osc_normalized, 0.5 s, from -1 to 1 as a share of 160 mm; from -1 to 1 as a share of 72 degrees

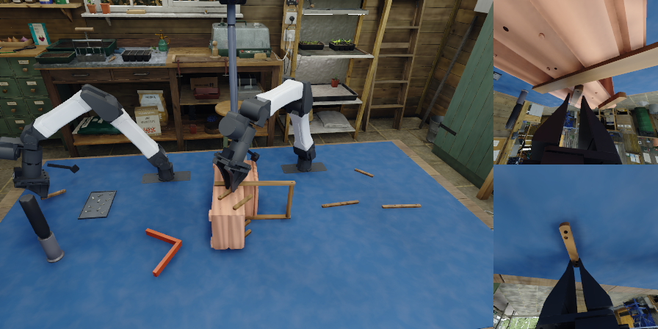R 156 -730 25, 15 -30 -94, 87 50 -2, 11. L 377 -59 168, 38 -43 -82, 77 64 2, 21. Camera 1113 -134 744, -82 14 -55, 15 99 2

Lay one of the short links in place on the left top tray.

[0.247, 0.252, 0.360, 0.060, -0.051, 0.028, 0.82, 0.018, -0.020, 0.143, -0.021, -0.018, 0.000, 0.35]
